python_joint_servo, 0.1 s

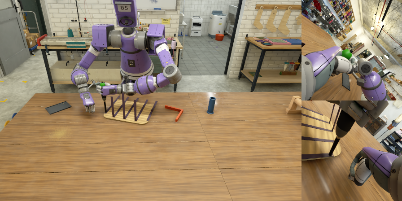R joints 33 40 -20 117 46 -67 -8, 439 -166 788, 0 0 -100, 76 65 0, 0, tips 18 40 106, 20 50 108, 7 44 64, -10 43 57. L joints 94 31 -114 113 -82 -32 -131, 364 -148 951, -33 -95 1, -94 32 -5, 0, tips 35 -65 102, 20 -39 66, 6 -38 66, -9 -36 60. Torso joints 415. Base. Camera 1486 408 1547, -85 -15 -50, -18 98 2
right.servo_j([0.579, 0.690, -0.348, 2.046, 0.797, -1.177, -0.148])
right.gripper.move(0.000)
right.move_thumb(0.018, 0.040, 0.106)
right.move_index(0.020, 0.050, 0.108)
right.move_middle(0.007, 0.044, 0.064)
right.move_ring(-0.010, 0.043, 0.057)
left.servo_j([1.640, 0.545, -1.985, 1.972, -1.430, -0.555, -2.283])
left.gripper.move(0.000)
left.move_thumb(0.035, -0.065, 0.102)
left.move_index(0.020, -0.039, 0.066)
left.move_middle(0.006, -0.038, 0.066)
left.move_ring(-0.009, -0.036, 0.060)
torso.move(0.415)
base.move(0.000, 0.000, 0.000)

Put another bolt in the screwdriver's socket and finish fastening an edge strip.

right.servo_j([0.580, 0.690, -0.349, 2.045, 0.798, -1.178, -0.148])
right.move_thumb(0.018, 0.043, 0.105)
right.move_index(0.020, 0.047, 0.106)
left.servo_j([1.631, 0.542, -1.988, 1.956, -1.460, -0.563, -2.253])
left.move_thumb(0.034, -0.066, 0.102)
left.move_index(0.021, -0.047, 0.057)
left.move_middle(0.005, -0.045, 0.059)
left.move_ring(-0.010, -0.045, 0.054)
